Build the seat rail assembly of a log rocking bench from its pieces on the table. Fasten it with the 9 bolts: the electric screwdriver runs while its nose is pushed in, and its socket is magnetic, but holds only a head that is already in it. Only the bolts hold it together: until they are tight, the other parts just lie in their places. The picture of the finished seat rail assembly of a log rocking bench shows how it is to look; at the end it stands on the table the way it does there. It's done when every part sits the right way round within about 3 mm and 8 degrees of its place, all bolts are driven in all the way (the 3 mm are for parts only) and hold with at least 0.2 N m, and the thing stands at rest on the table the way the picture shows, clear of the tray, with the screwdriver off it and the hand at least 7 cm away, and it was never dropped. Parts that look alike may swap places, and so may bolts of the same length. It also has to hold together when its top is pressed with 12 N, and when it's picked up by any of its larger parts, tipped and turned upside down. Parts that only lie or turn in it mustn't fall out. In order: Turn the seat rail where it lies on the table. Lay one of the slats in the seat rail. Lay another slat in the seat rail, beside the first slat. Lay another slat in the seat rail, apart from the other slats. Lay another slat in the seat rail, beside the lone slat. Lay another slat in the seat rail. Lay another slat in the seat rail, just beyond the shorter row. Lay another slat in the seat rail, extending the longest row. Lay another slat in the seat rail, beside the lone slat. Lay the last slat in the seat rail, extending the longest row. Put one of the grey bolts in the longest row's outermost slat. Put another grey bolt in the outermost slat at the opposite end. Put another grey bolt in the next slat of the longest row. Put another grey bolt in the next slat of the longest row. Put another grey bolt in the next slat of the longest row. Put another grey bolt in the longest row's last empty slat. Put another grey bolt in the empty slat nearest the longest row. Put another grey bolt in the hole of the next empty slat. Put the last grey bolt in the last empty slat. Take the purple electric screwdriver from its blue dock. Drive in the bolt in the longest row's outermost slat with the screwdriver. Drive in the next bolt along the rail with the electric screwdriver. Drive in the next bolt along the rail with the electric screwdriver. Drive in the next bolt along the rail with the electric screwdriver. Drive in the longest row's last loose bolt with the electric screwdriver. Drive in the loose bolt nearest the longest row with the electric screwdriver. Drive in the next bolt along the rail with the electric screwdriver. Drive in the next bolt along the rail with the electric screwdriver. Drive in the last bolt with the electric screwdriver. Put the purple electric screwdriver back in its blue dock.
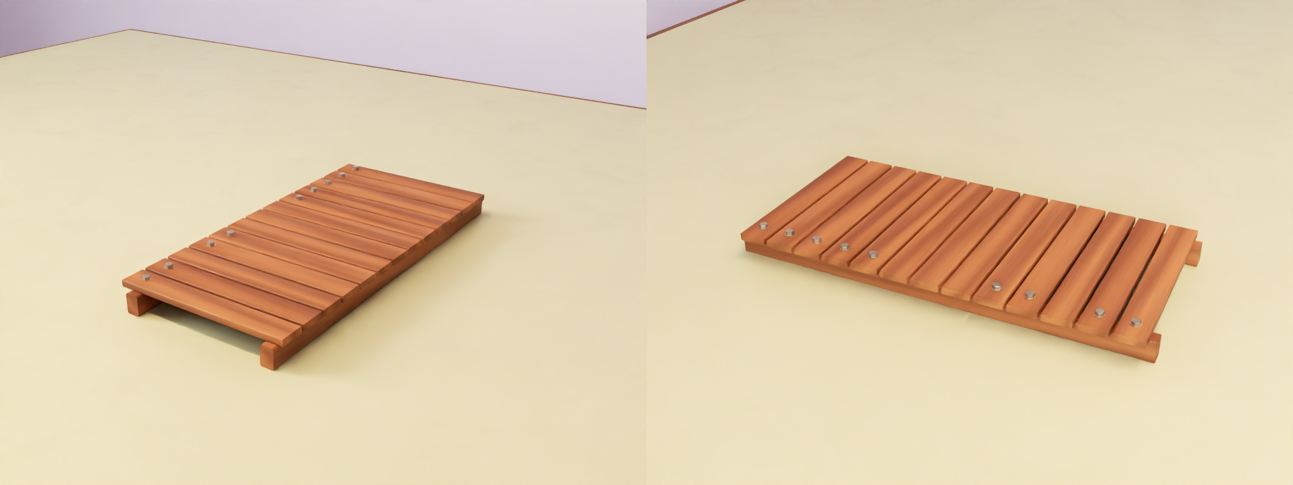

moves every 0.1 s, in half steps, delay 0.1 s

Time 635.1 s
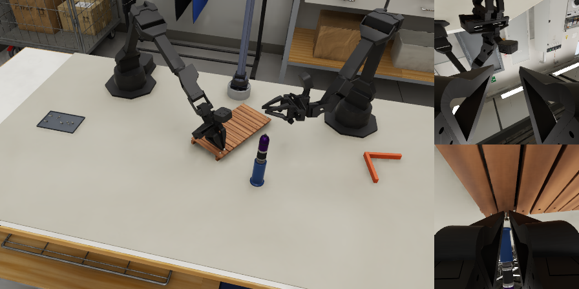C544 R509716469549578461565498576006 L539675475401499487513475404035

hold
hold
hold
hold
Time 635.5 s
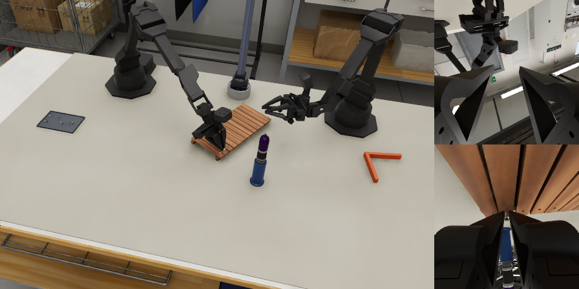C544 R509716469549578461565498576006 L539675475401499487513475404035

hold
hold
hold
hold
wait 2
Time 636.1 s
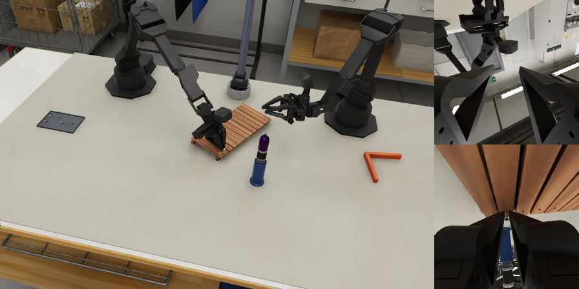C544 R509716469549578461565498576006 L539675475401499487513475404035

hold
hold
hold
hold
hold
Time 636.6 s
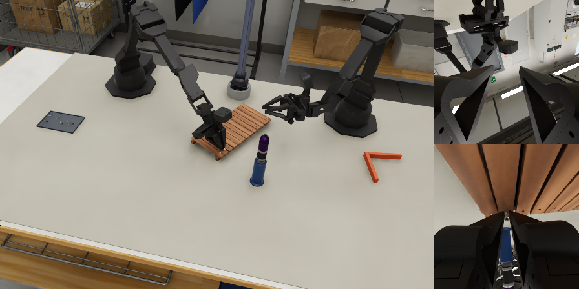C544 R509716469549578461565498576006 L539675475401499487513475404035

hold
hold
hold
hold
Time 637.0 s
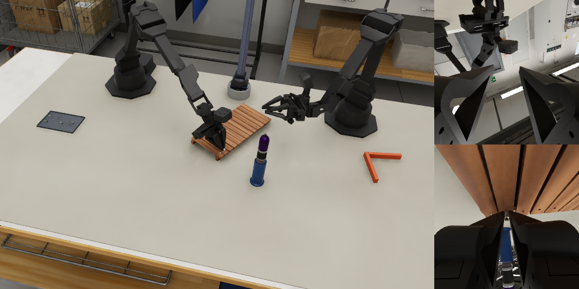C544 R509716469549578461565498576006 L539675475401499487513475404035

hold
hold
hold
hold
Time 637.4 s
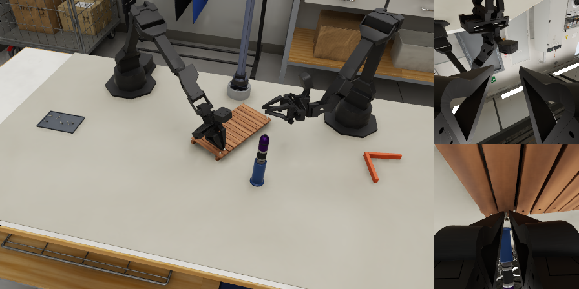C544 R509716469549578461565498576006 L539675475401499487513475404035

hold
hold
hold
hold
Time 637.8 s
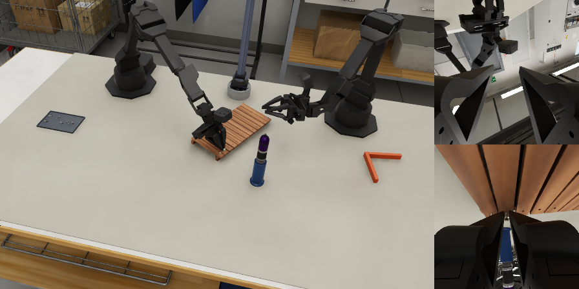C544 R509716469549578461565498576006 L539675475401499487513475404035

hold
hold
hold
hold
hold
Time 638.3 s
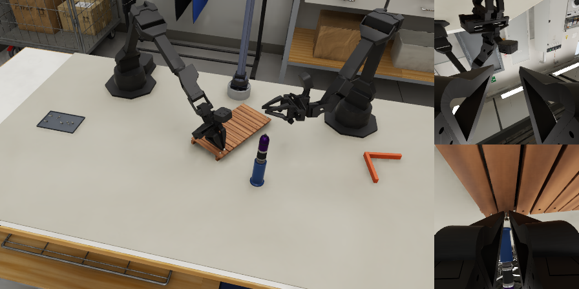C544 R509716469549578461565498576006 L539675475401499487513475404035

hold
hold
hold
hold
hold
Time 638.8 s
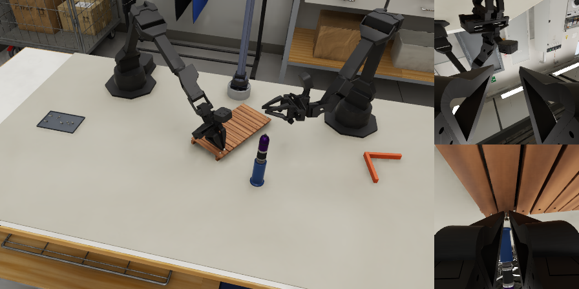C544 R509716469549578461565498576006 L539675475401499487513475404035

hold
hold
hold
hold
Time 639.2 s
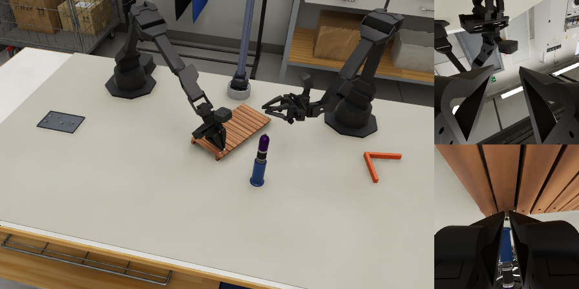C544 R509716469549578461565498576006 L539675475401499487513475404035

hold
hold
hold
hold
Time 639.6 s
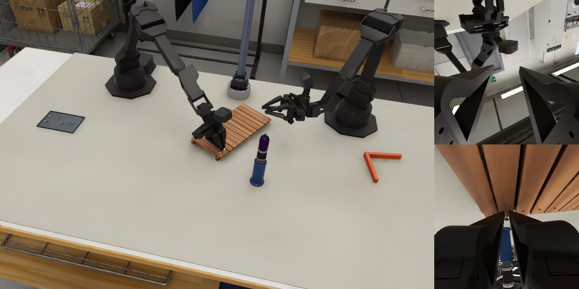C544 R509716469549578461565498576006 L539675475401499487513475404035

hold
hold
hold
hold
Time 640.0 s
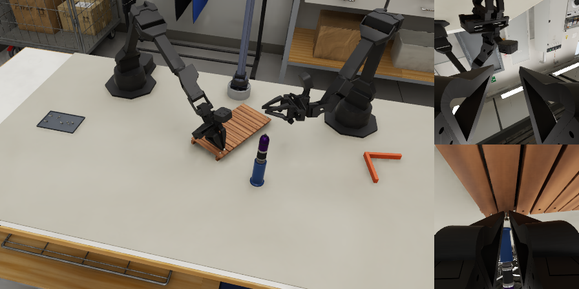C544 R509716469549578461565498576006 L539675475401499487513475404035

hold
hold
hold
hold
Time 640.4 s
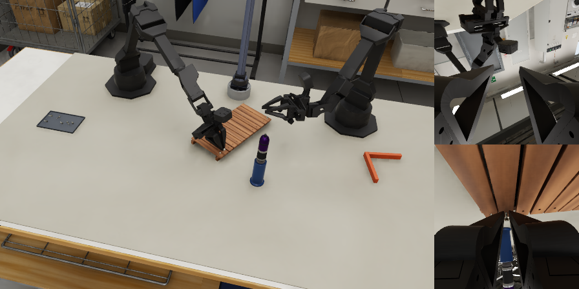C544 R509716469549578461565498576006 L539675475401499487513475404035

hold
hold
hold
hold
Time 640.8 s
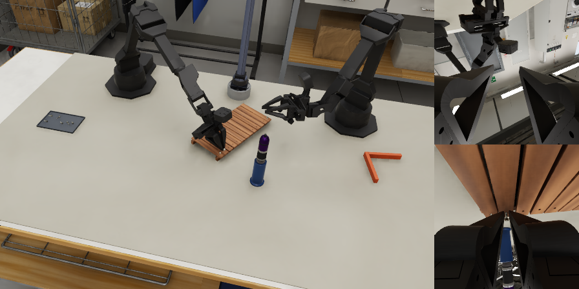C544 R509716469549578461565498576006 L539675475401499487513475404035

hold
hold
hold
hold
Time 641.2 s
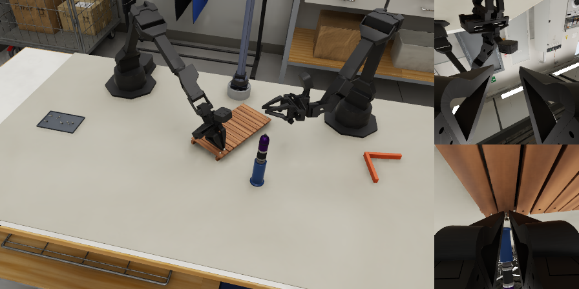C544 R509716469549578461565498576006 L539675475401499487513475404035

hold
hold
hold
hold
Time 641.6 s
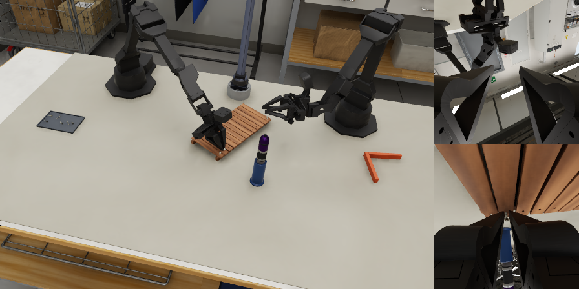C544 R509716469549578461565498576006 L539675475401499487513475404035

hold
hold
hold
hold
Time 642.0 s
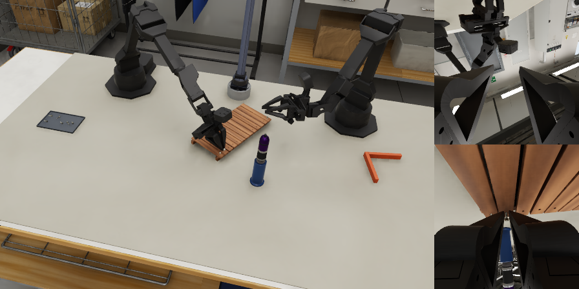C544 R509716469549578461565498576006 L539675475401499487513475404035

hold
hold
hold
hold
hold
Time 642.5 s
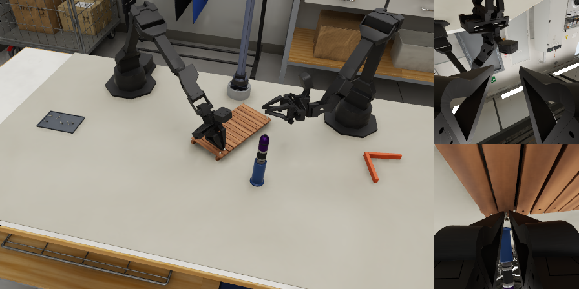C544 R509716469549578461565498576006 L539675475401499487513475404035

hold
hold
hold
hold
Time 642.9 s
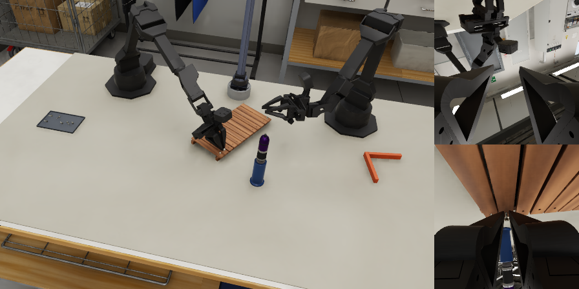C544 R509716469549578461565498576006 L539675475401499487513475404035

hold
hold
hold
hold
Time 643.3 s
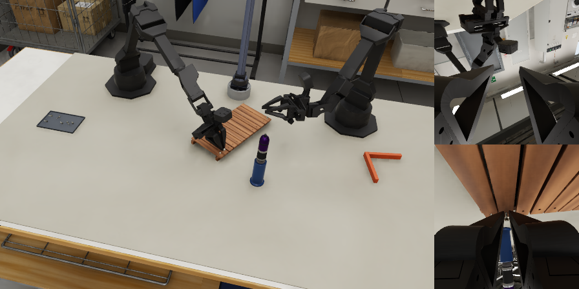C544 R509716469549578461565498576006 L539675475401499487513475404035

hold
hold
hold
hold
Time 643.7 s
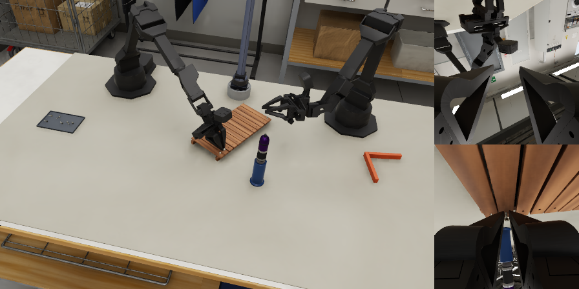C544 R509716469549578461565498576006 L539675475401499487513475404035

hold
hold
hold
hold
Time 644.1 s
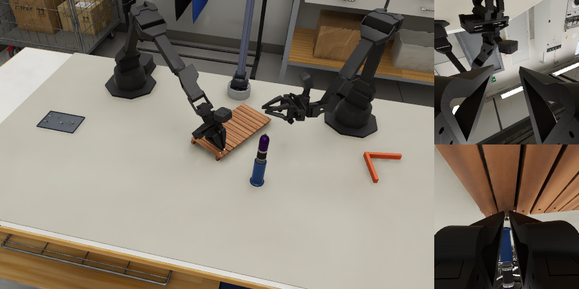C544 R509716469549578461565498576006 L539675475401499487513475404035

hold
hold
hold
hold
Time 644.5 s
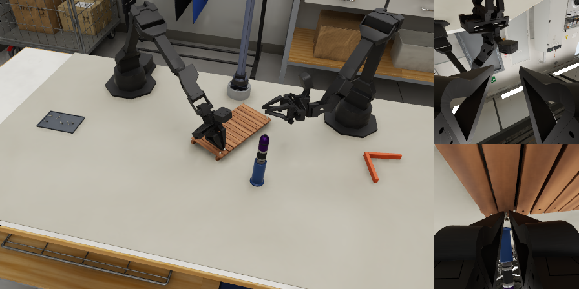C544 R509716469549578461565498576006 L539675475401499487513475404035

hold
hold
hold
hold
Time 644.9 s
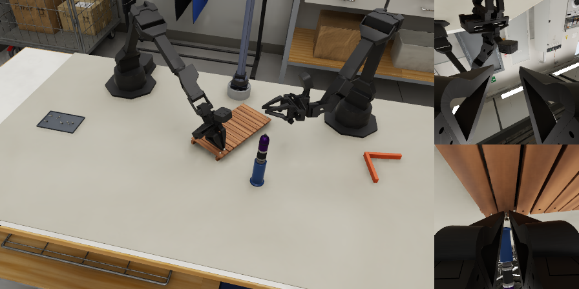C544 R509716469549578461565498576006 L539675475401499487513475404035

hold
hold
hold
hold
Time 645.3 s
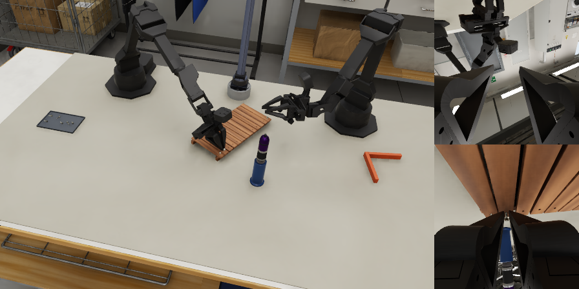C544 R509716469549578461565498576006 L539675475401499487513475404035

hold
hold
hold
hold
hold
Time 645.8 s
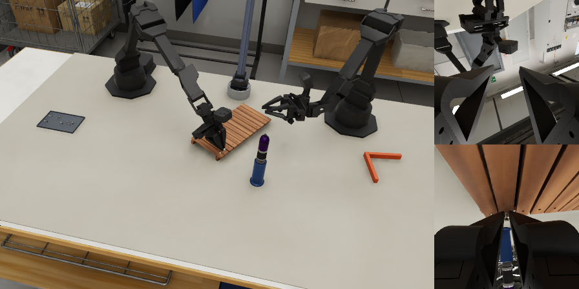C544 R509716469549578461565498576006 L539675475401499487513475404035

hold
hold
hold
hold
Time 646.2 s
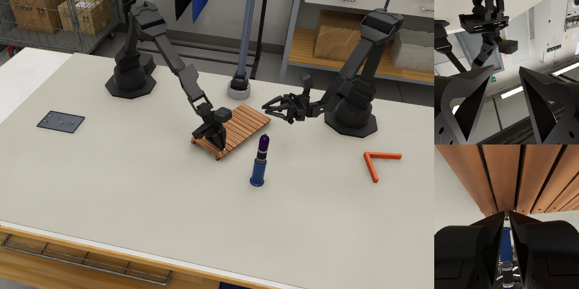C544 R509716469549578461565498576006 L539675475401499487513475404035

hold
hold
hold
hold
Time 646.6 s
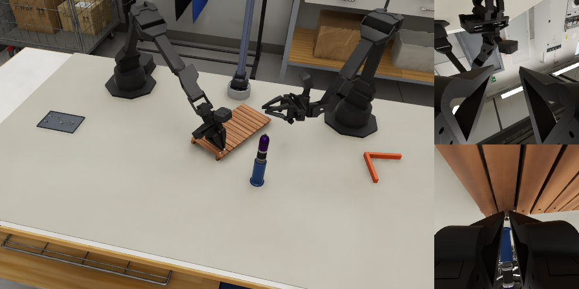C544 R509716469549578461565498576006 L539675475401499487513475404035

hold
hold
hold
hold
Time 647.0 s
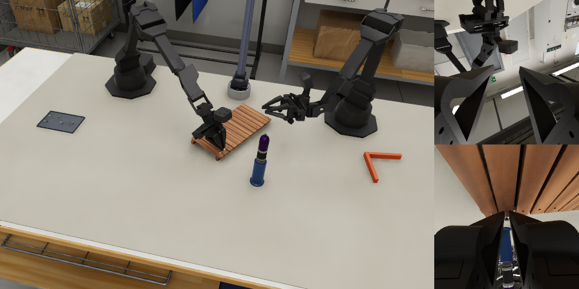C544 R509716469549578461565498576006 L539675475401499487513475404035

hold
hold
hold
hold
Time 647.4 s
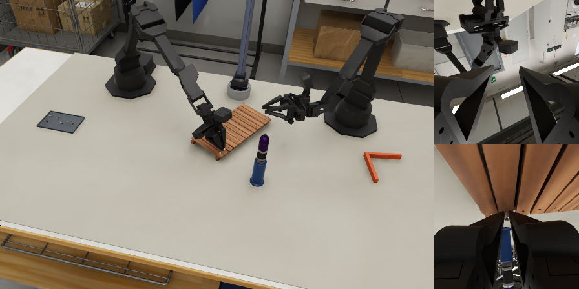C544 R509716469549578461565498576006 L539675475401499487513475404035

hold
hold
hold
hold
hold
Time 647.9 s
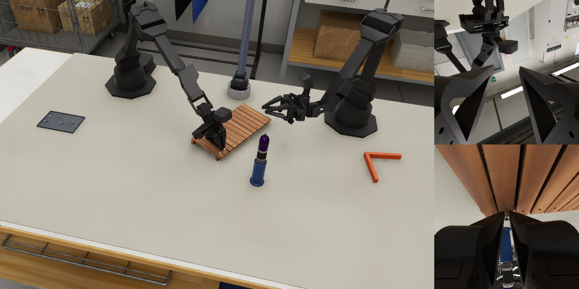C544 R509716469549578461565498576006 L539675475401499487513475404035

R502488496
R504484498
R504482498498500498514
R504482498498500496507
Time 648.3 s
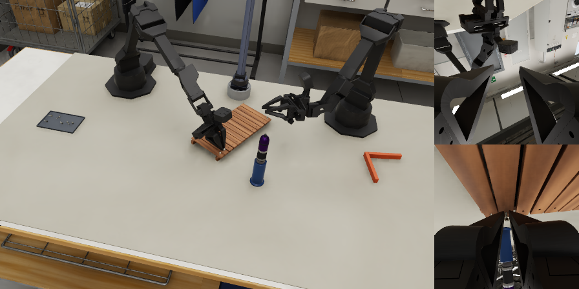C544 R510716469549578461565498576011 L539675475401499487513475404035

hold
hold
R501474494496500496500
R501460492493500495500
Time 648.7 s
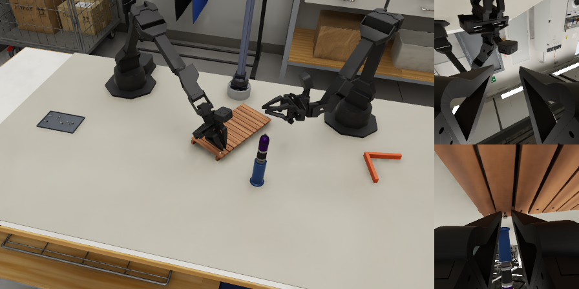C544 R510716469549578461564498577013 L539675475401499487513475404035

R499446492
R497434490491502493500
R487422493
R472418499492500497500
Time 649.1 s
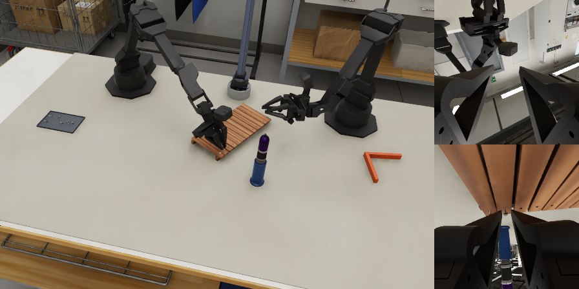C544 R509713469550577460564498577013 L539675475401499487513475404035

R448422505494498503500
R425430512499496508500
R403440518501494514500
R388446524504494518500
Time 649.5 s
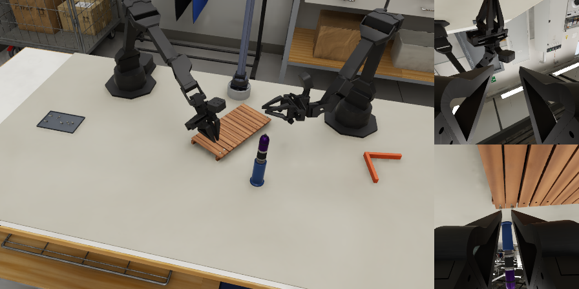C544 R499707472546580463562501578013 L539675475401499487513475404035

R382450526506494519503
R380454529508492521500
R379458531508492521495
R377462533508492521500
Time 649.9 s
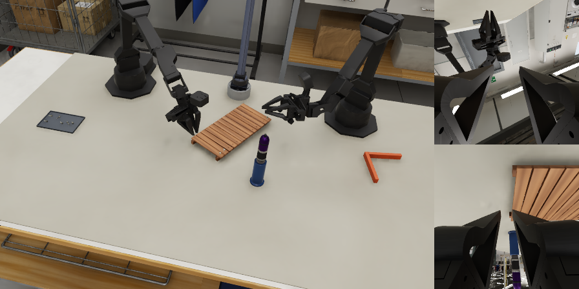C544 R480704477537588470558503581012 L539675475401499487513475404035

R375464535508492523500
R375468537508492523500
R373470539508492523500
R373472535508494523500
